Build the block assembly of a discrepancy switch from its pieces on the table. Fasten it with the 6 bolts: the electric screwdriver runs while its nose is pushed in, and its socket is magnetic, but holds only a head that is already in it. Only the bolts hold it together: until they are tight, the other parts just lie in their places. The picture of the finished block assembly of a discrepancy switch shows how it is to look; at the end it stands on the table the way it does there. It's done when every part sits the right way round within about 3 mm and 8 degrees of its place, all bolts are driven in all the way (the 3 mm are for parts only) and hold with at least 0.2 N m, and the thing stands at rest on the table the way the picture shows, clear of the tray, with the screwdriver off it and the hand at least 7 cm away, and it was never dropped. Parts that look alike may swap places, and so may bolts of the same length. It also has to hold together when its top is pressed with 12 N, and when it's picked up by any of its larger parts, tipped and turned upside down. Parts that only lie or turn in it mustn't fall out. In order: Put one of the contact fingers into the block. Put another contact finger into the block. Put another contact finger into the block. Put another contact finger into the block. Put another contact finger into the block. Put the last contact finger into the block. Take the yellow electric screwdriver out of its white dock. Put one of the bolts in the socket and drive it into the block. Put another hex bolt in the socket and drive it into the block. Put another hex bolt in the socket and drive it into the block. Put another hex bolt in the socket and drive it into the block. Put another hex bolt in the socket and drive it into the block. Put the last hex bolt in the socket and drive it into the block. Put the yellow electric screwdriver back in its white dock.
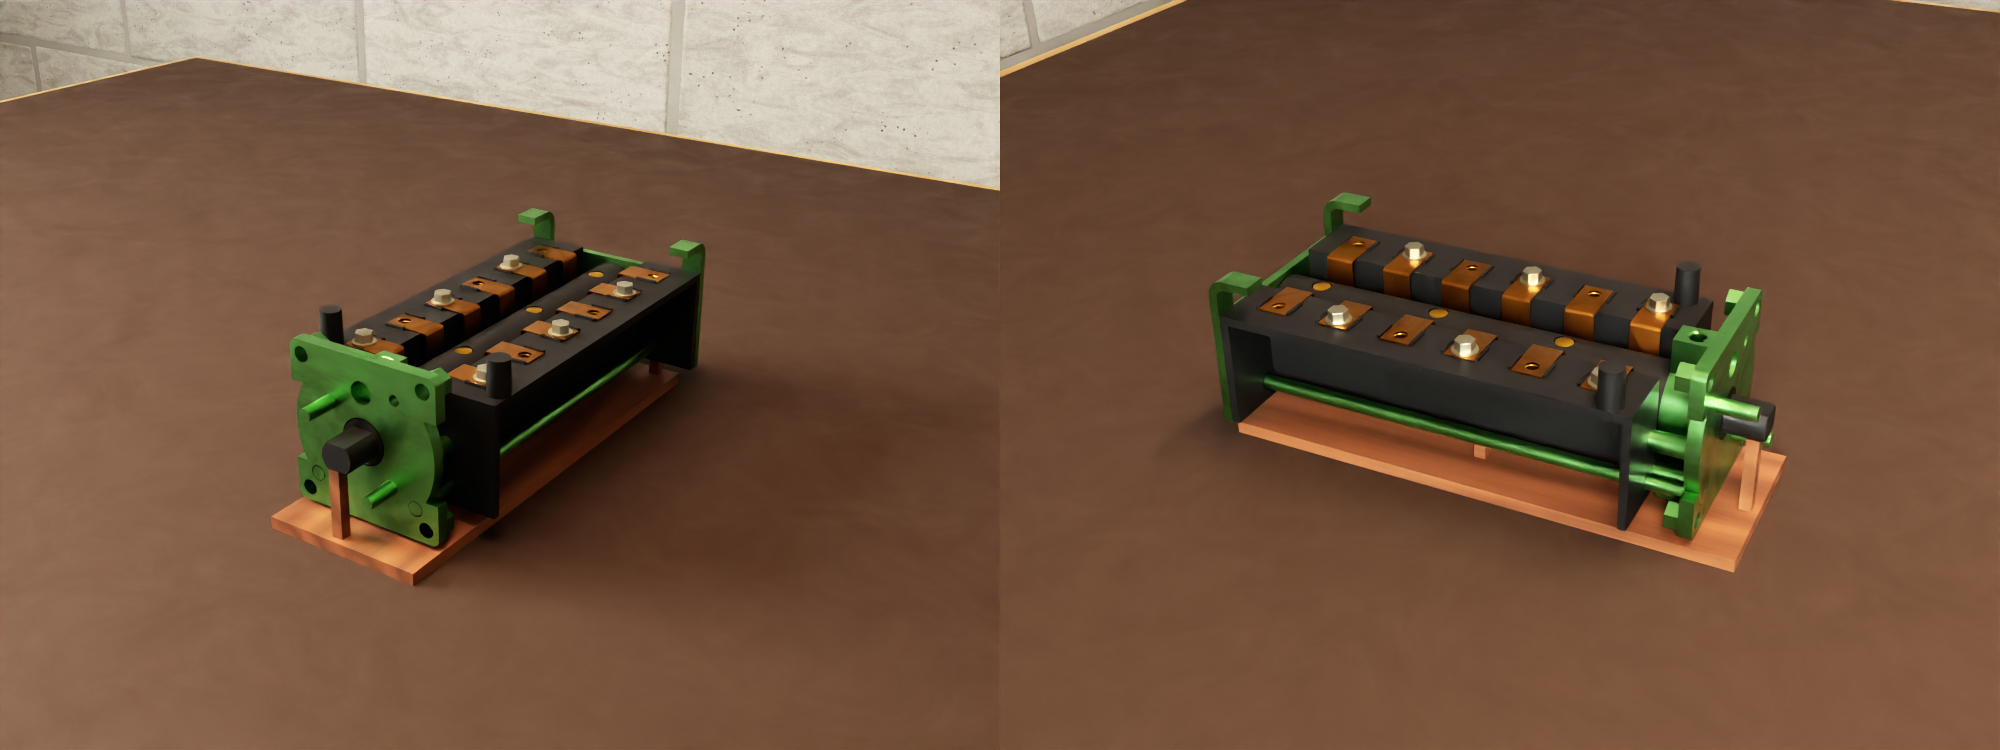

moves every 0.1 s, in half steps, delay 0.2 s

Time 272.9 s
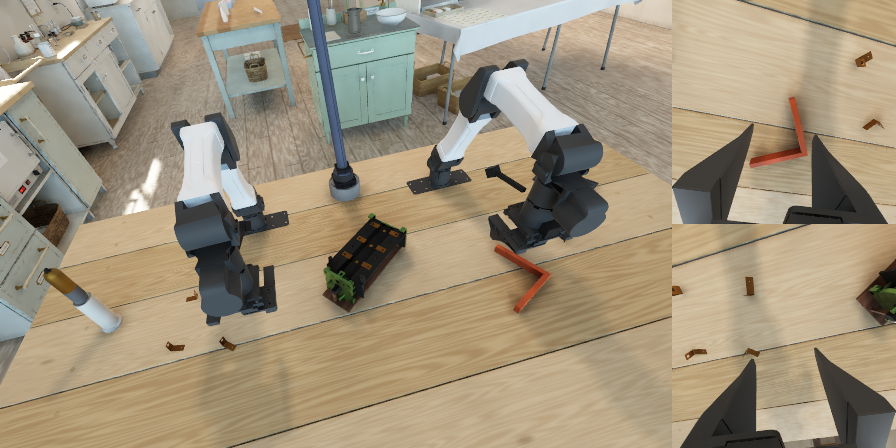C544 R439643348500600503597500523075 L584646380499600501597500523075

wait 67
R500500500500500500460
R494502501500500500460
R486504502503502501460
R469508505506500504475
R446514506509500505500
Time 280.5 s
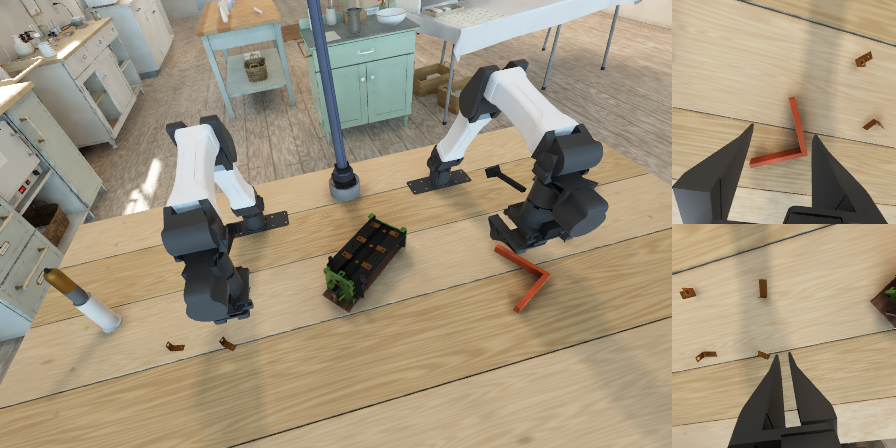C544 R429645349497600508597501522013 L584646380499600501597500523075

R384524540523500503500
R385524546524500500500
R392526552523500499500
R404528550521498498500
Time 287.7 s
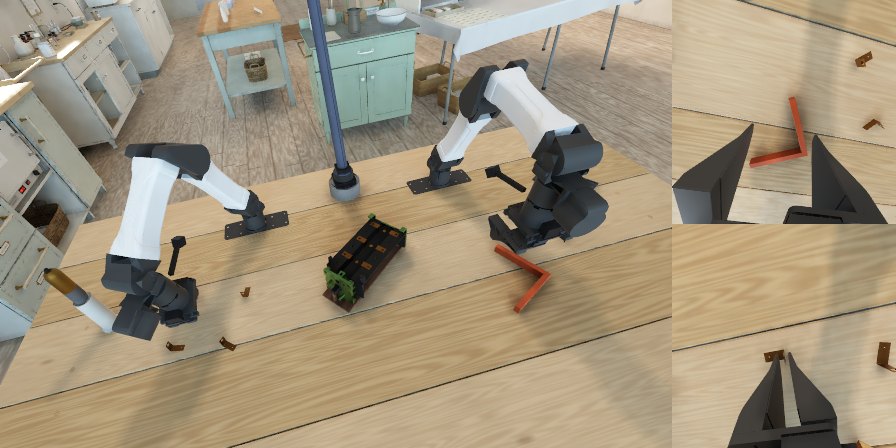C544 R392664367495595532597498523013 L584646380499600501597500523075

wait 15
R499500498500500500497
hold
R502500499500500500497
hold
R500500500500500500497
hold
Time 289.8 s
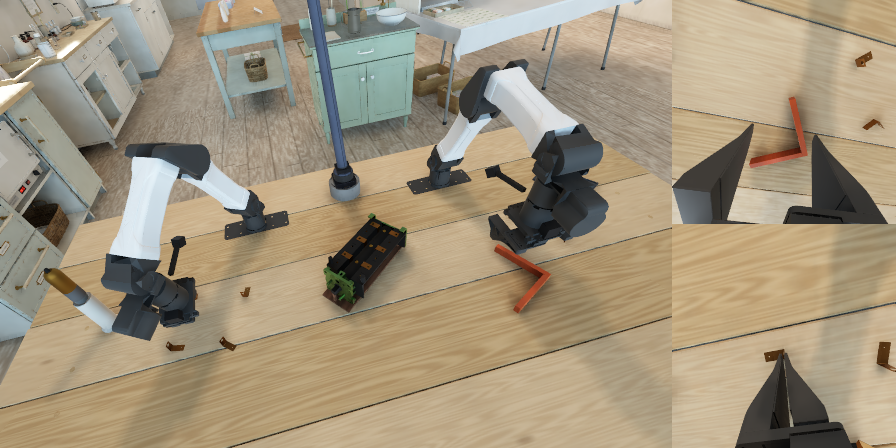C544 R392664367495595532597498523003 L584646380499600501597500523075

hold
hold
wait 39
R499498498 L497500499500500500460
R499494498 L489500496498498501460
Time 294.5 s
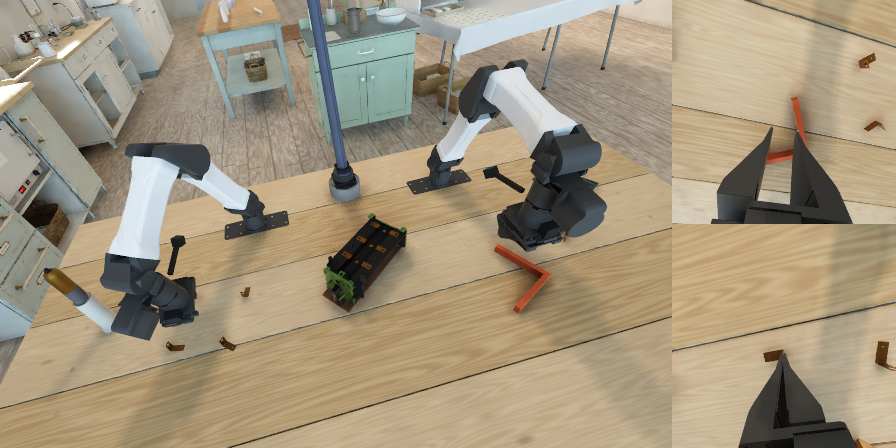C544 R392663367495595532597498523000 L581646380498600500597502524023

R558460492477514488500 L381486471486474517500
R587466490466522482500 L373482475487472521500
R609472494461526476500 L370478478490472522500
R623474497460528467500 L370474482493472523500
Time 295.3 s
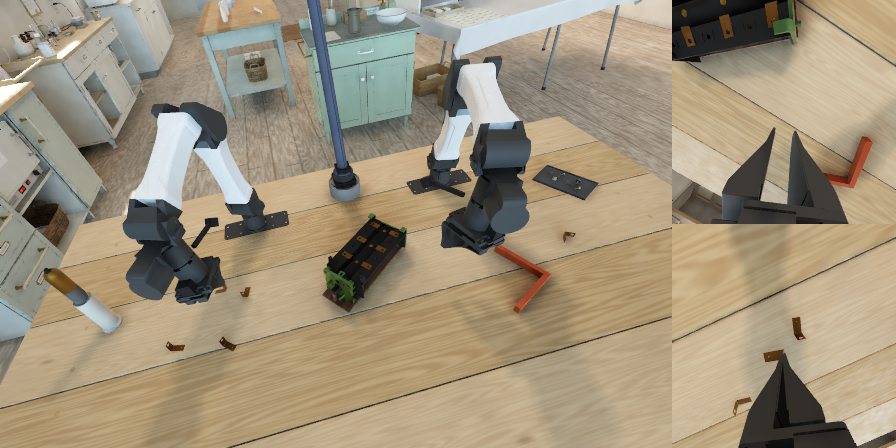C544 R421652364523597495597477504000 L540640372478596485582526551023

R622454530476512449500 L369462520504478529500
R622450539479508446500 L371458524506478530500
R616448550482504444500 L373456529511480530500
R606444563486498443500 L379454537514482531500
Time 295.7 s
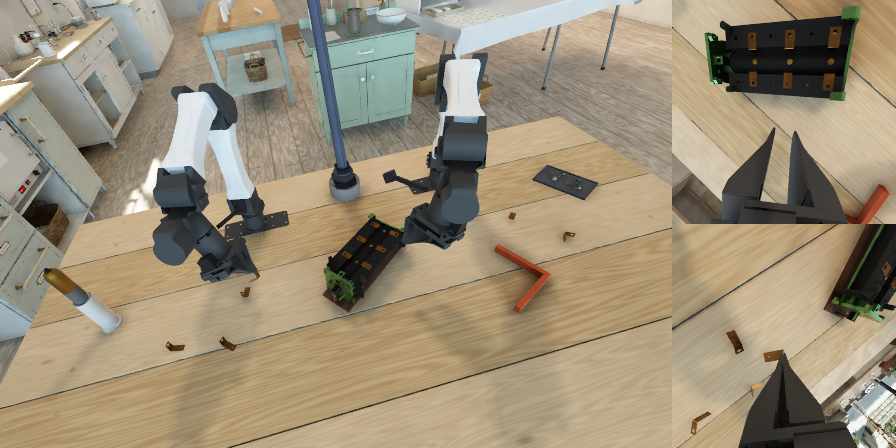C544 R442645368549584477586450502000 L517634374464592483568538562023

R594444575489492444500 L382454545517482530500
R584444583493488444500 L383454553519484529500
R570448585497484447500 L386454558521486528500
R556456583500482454500 L393456564525488526500
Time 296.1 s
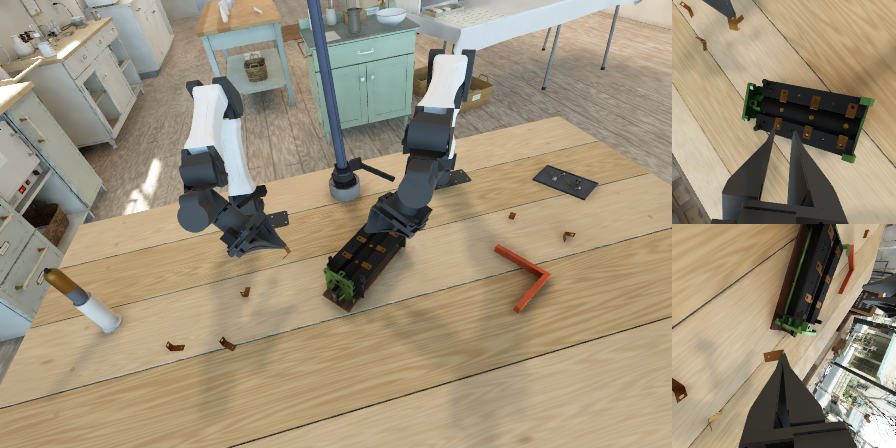C544 R459635379574561472565425509000 L496626381450586487554543573023

R540468568500484465500 L405462561524490525500
R524482546501490478500 L423478549521492517500
R514492527502494488500 L443496534514496511500
L465502520508498508500
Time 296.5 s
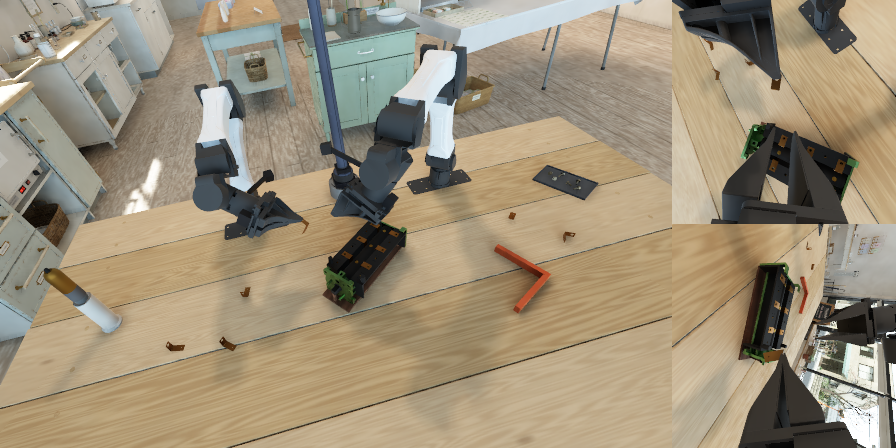C544 R467629391588543479546412515000 L480621390439579494543539582023

L480504509
R502498504 L491504504503500501500
hold
hold
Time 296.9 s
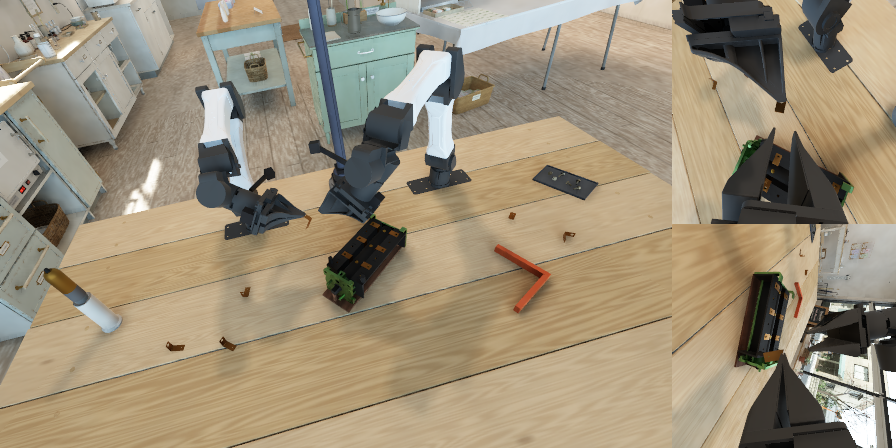C544 R468629392589542480545412515000 L475621393437578496541537583023

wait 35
L496504502
L494506501
L487512499500500500500
L477518497498500501500
L469524494496500502500
L465528494
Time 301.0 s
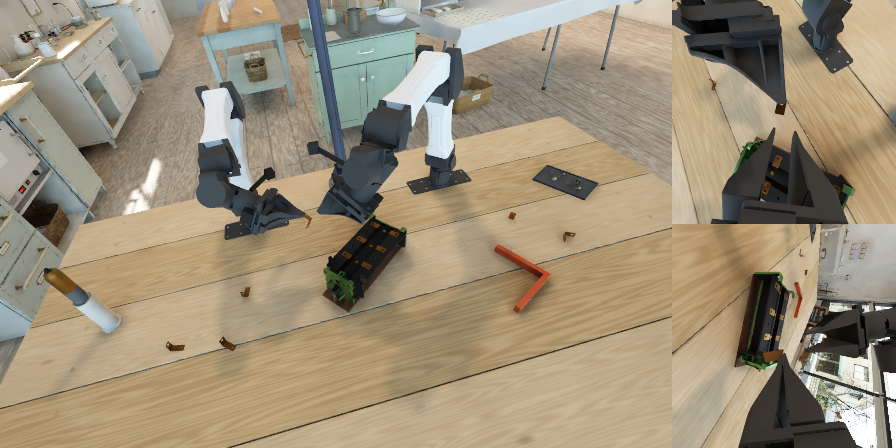C544 R468629392589542480545412515000 L474622392437578496541538583023

L467530495499498503500
L472528497
L482524499500500500500
L488518498
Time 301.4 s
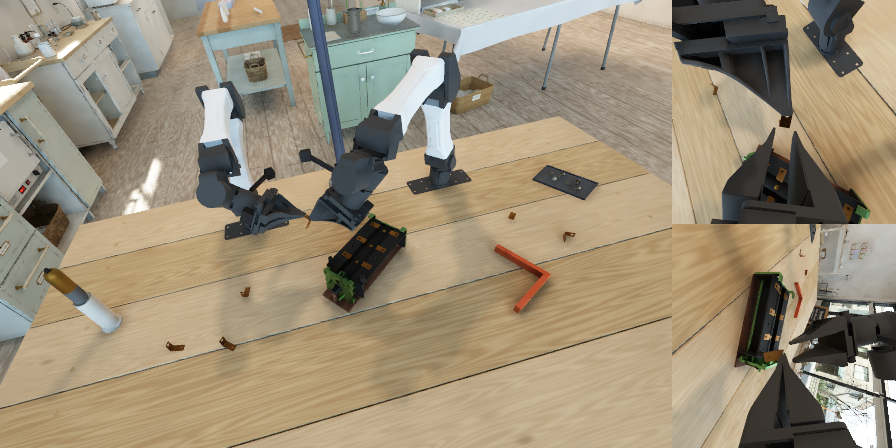C544 R468629392589542480545412515000 L468626392436576494540540583023

hold
hold
hold
hold
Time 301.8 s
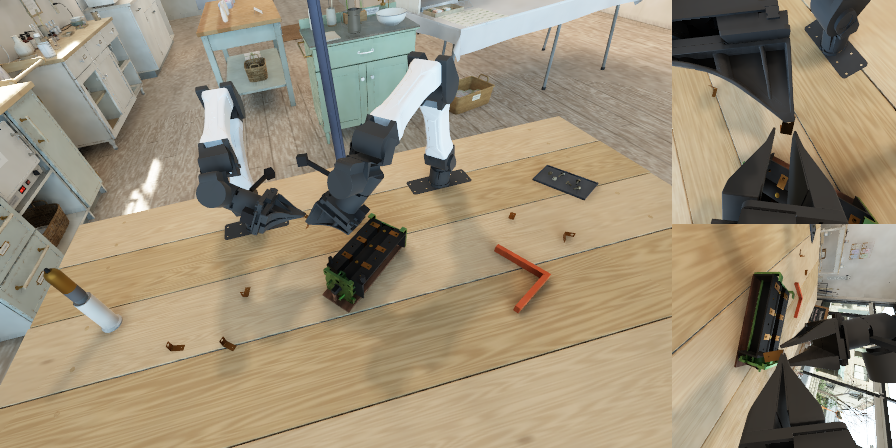C544 R468629392589542480545412515000 L467627391436576494540540582023

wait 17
L500506500
L501502497500500500497
L500500500
L500502500500500500497
hold
L498502501500500500497
hold
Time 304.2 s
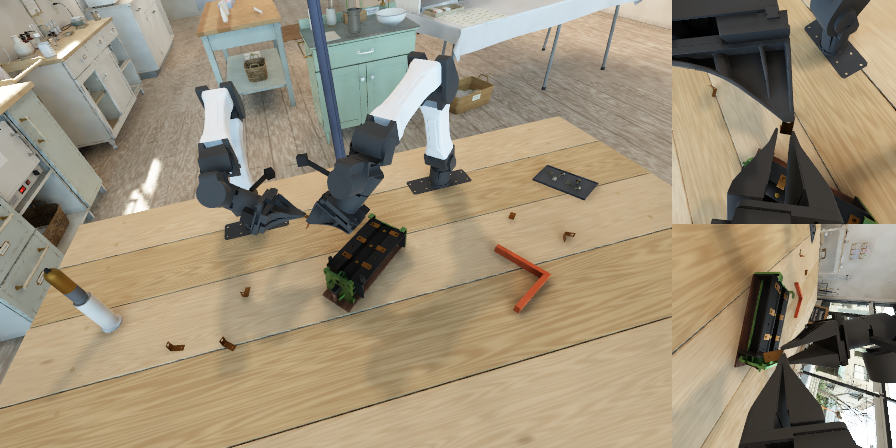C544 R468629392589542480545412515000 L467627391436576494540540582017

L501500497500500500497
hold
L497500499500500500497
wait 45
R502498504499498498514
R500498500500500500509
R500498500
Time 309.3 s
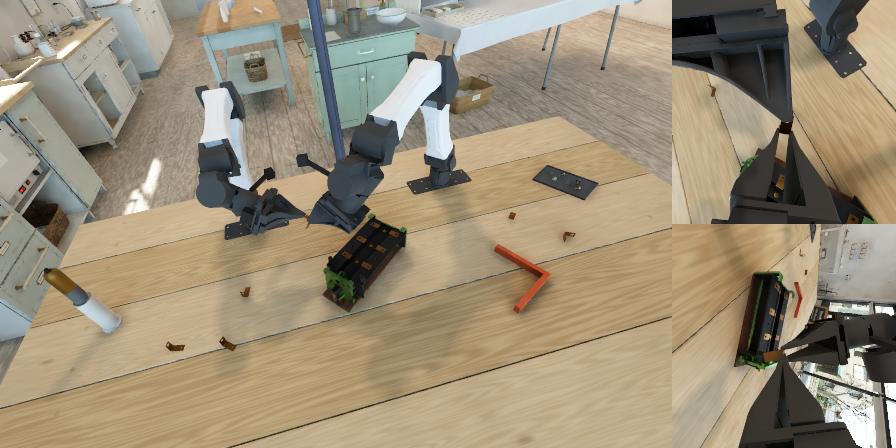C544 R468629392589541480545412515000 L467627391436577494540540582013

R500498500
R500498500
hold
R496496500
R491492500
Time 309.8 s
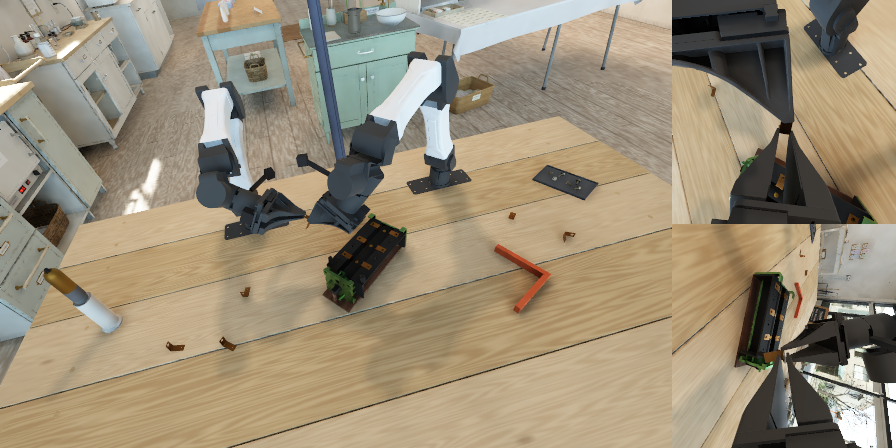C544 R467629392589542480545412515008 L467627391436577494540540583013

R482490499500502500500 L501500497
R471488499501502502500 L503502497499500498500
R464494492504504509515 L509510492499500494500
R456508473505506522500 L522520481500502485500
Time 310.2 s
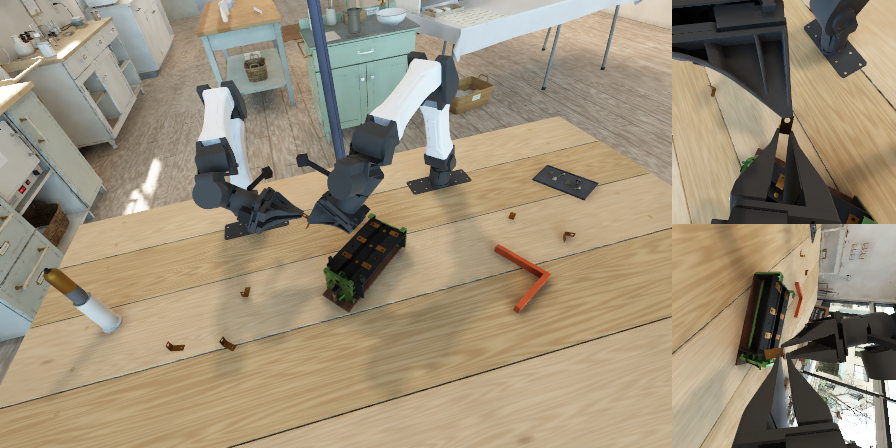C544 R465628392588542479545412514008 L468627391436577494540540583013

R453524457509508535500 L542530471501502473500
R448542442513510549500 L566538462504506459500
R443554435516508556500 L591544463506510449500
R436558434517506560500 L603546470509514446500
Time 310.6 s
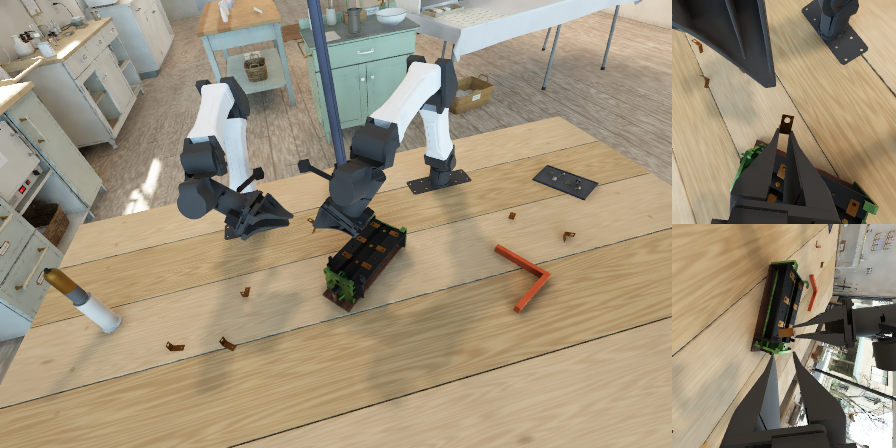C544 R457631386578558478561421508023 L474632387447585496547533582013

R432556438518504562500 L603546481513516449500
R425554443519500564500 L585540489513514459500
R420554446519496564500 L561534495510512472500
R416552447519494564500 L534526498
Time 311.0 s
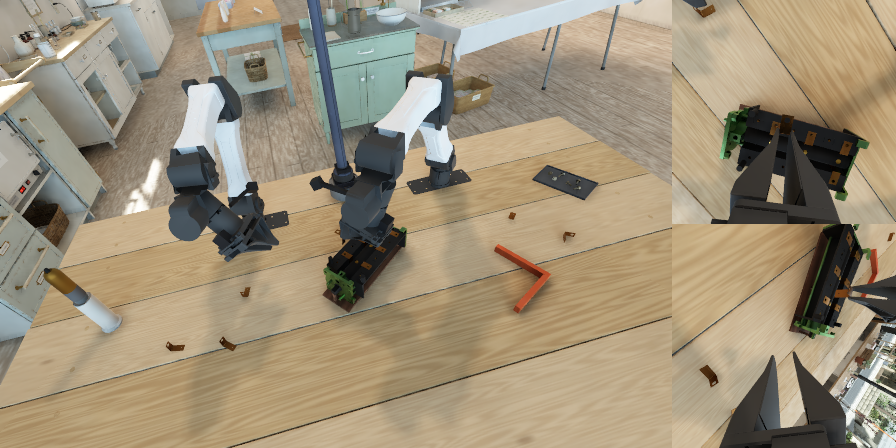C544 R446641375552584484585447498023 L490640383474596505560512579013

R416550452519492559500 L516518497
R421546458518490556500
R431544467517488549500 L504512500503500497500
R449542474514490537500
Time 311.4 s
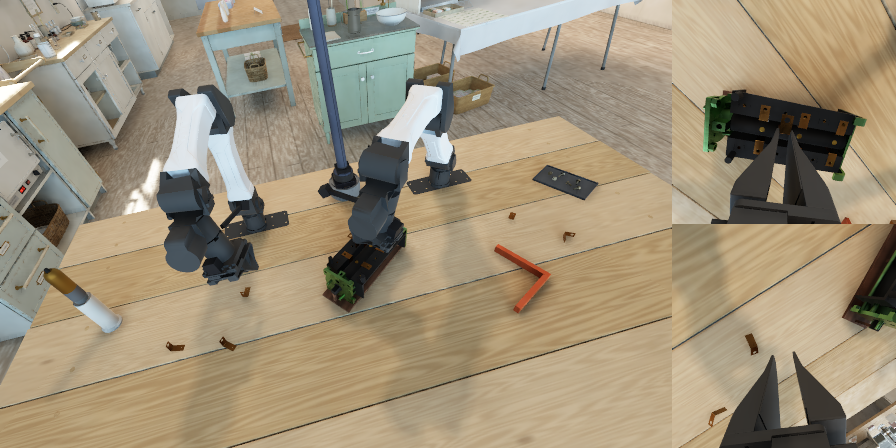C544 R431649367519598496598481498023 L494642383479598507563508577013

R466536482509494525500
R482526493
R492516497
R500510500503498501500
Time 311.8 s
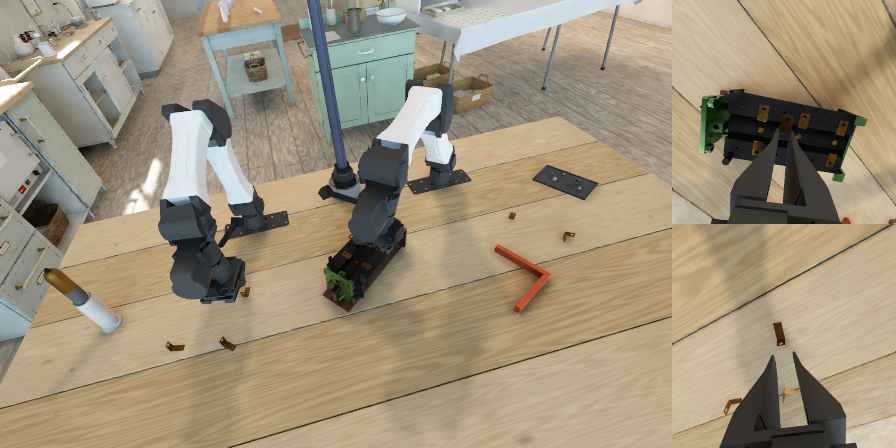C544 R424655364502600503600498501023 L494643383480598507563507577013

R501508502503498501500
hold
hold
hold
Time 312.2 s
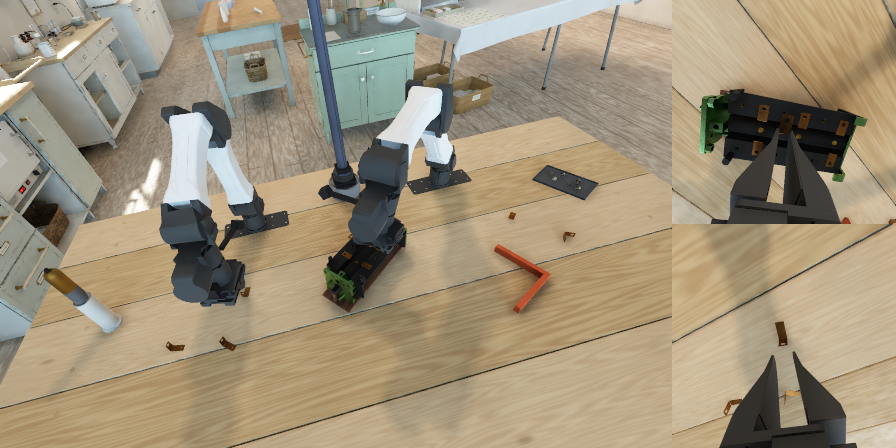C544 R424656364502600503600498501023 L494643383480598507563507577013

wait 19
L502506499499500498500
L500508500498500496500
L500512500498500496500
L496514502497500497500
L495518504
L495518504
L496518502
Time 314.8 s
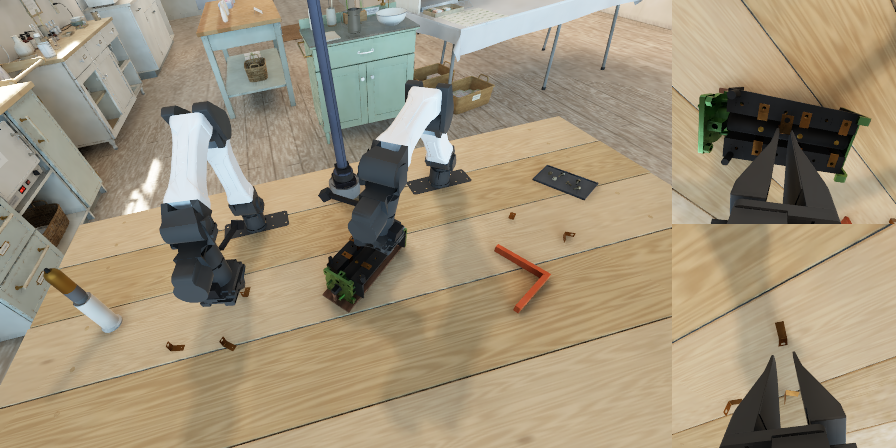C544 R424656364502600503600498501023 L494645383482598506564507577013

L498518501
L498514501
L500512500
hold
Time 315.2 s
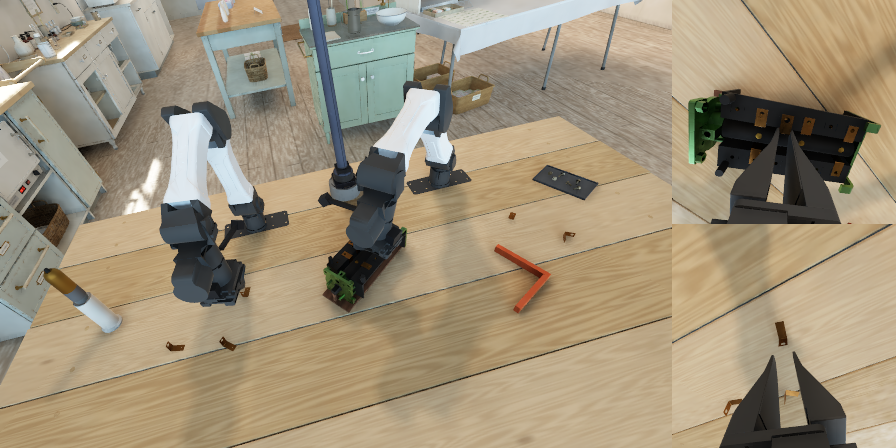C544 R424656364502600503600498501023 L493649383482598506564507577013

hold
L498498501
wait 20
L500500500500498500500
hold
L498500501500498500500
hold
hold
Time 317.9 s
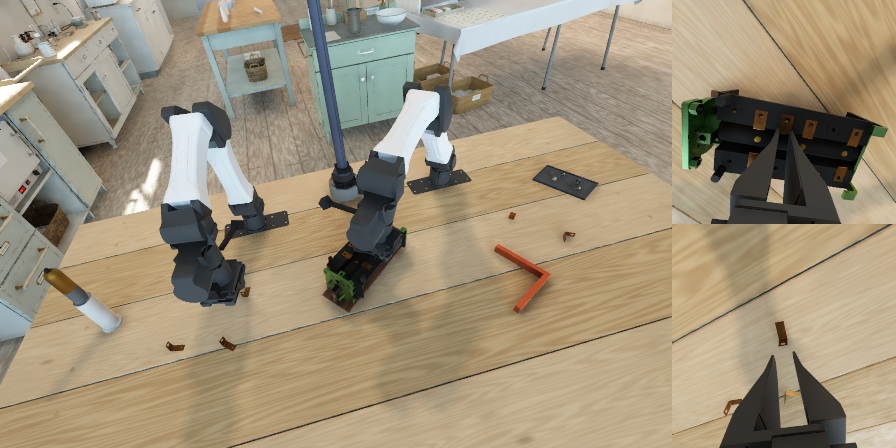C544 R424656364502600503600498501023 L493650383482598506563507577013

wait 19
L500500500500500500509
hold
hold
hold
hold
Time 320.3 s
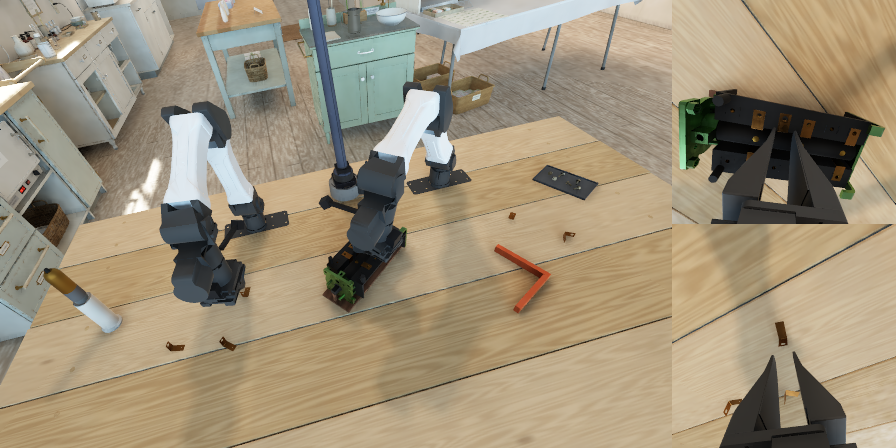C544 R424656364502600503600498501023 L494650384483598507563506577022

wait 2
L498496496
L498490494496500502500
L496484495495500504500
L499480494
L502470495
L506458493498500501500
L506456493
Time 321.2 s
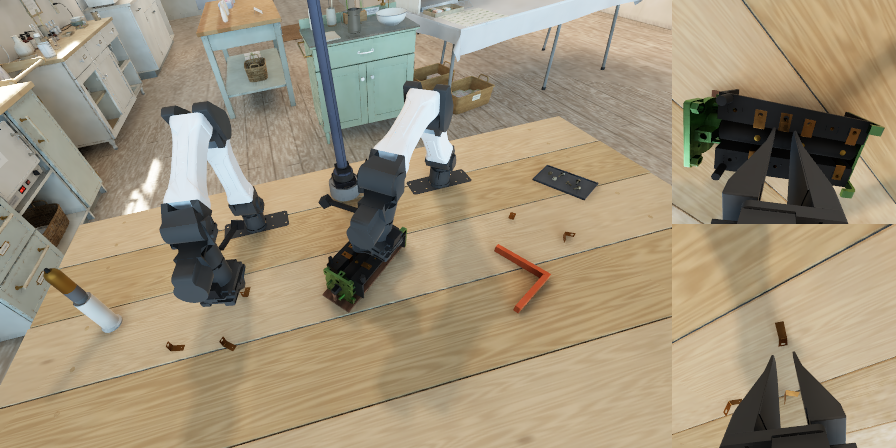C544 R424656364502600503600498501023 L494649383482598506563507577022

L504466494500500500500
L503484497
hold
L502500499
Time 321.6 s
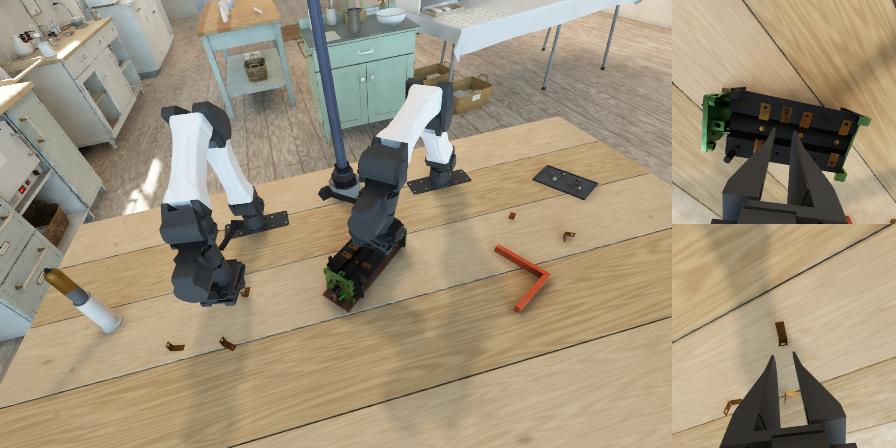C544 R424656364502600503600498501023 L495642382481598505563508577022

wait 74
R500506500
R499510498
R498518501
R499526503
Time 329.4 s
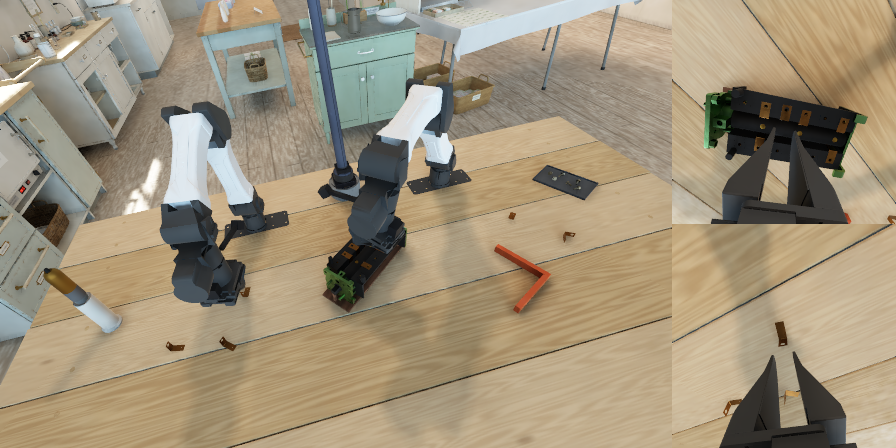C544 R424657364502600503600498501023 L495642382481598505563508577022

R500532504501500502500
R502534504
R499532503
R499526503
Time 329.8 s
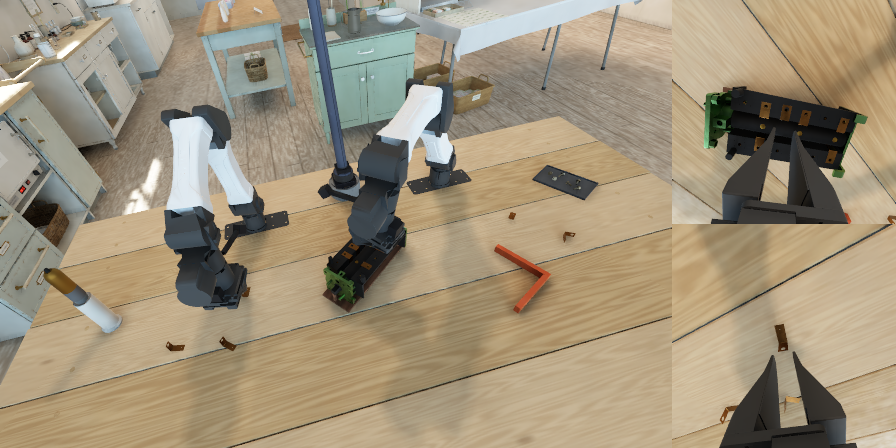C544 R424661364501600503600499501023 L495642382481598505563508577022

R499518503
hold
R499506503
hold
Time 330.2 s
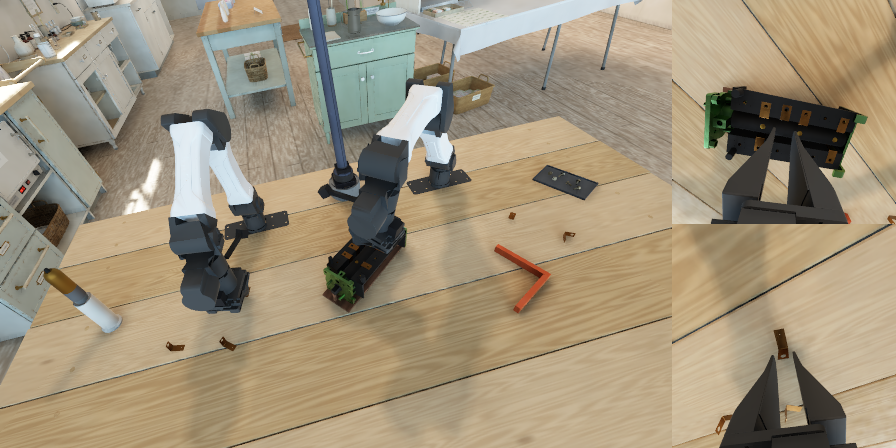C544 R424664364501600503600499501023 L495642382481598505563508577022

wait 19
R498504501
R498502501500500500500
R499500498500500500497
hold
R499498498500500500497
hold
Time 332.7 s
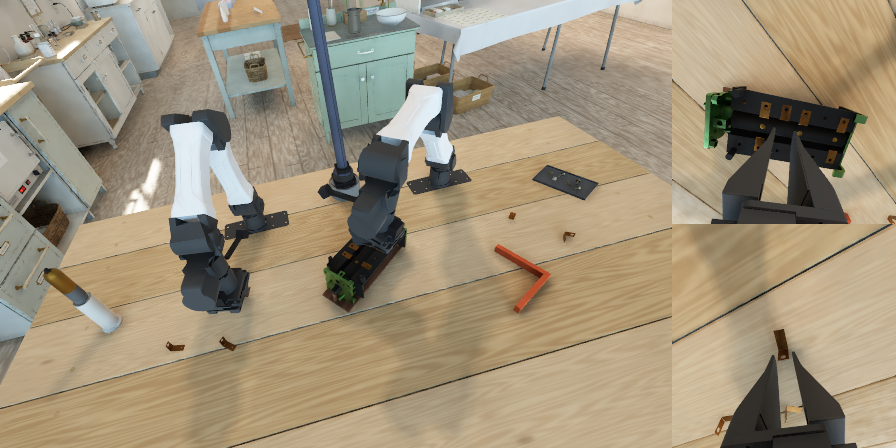C544 R424665364501600503600499500020 L495642382481598505563508577022

R499500498498500501497
hold
R499500498500500500497
hold
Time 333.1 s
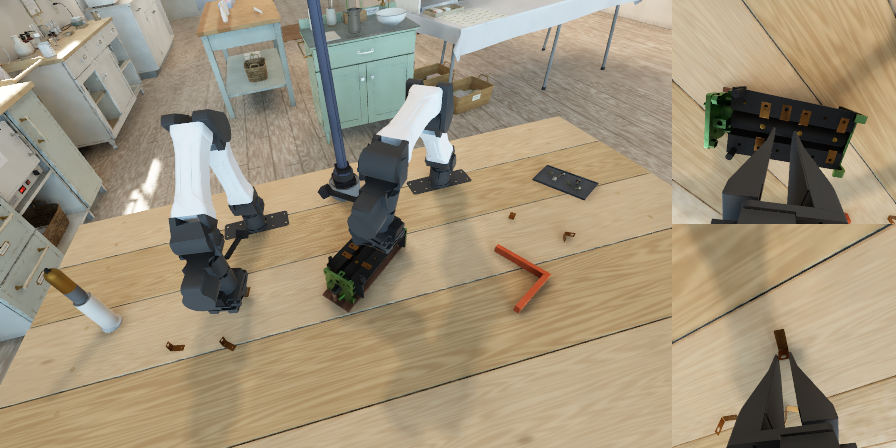C544 R424664364501600503600499501014 L495642382481598505563508577022

R497500499500500500497
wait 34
R500498500
R499496498 L502496499501500502500
R498490496 L505488502499498507500
R503478497498498501500 L517470508499496518500
R505468496496496502500 L531450517498494531500
